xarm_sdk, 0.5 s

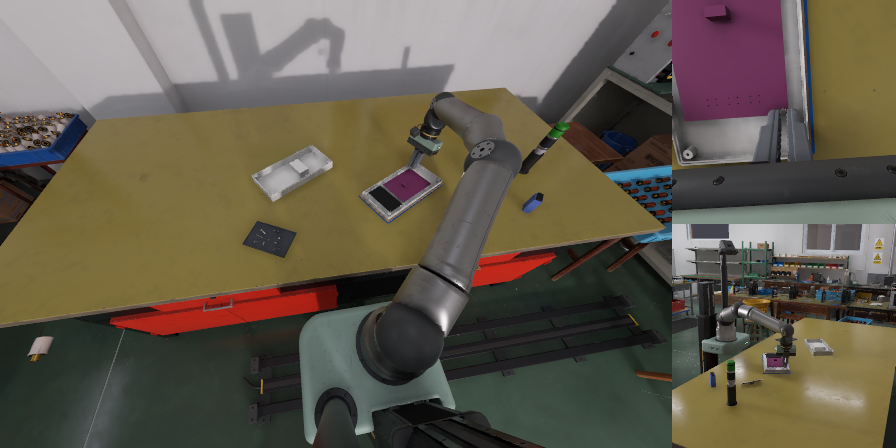R 628 -271 37, -12 21 -97, 88 47 -1, 6. Base. Camera 2 139 643, 55 -9 -83, -16 -99 0
arm.set_servo_cartesian([628.2, -270.7, 36.8, -179.4, -13.9, 118.0])
arm.set_gripper_position(46)
base.move(0.0, 0.0, 0.0)

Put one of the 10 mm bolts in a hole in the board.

arm.set_servo_cartesian([628.7, -269.3, 28.3, -179.5, -13.9, 118.0])
arm.set_gripper_position(3)
base.move(0.0, 0.2, 0.0)
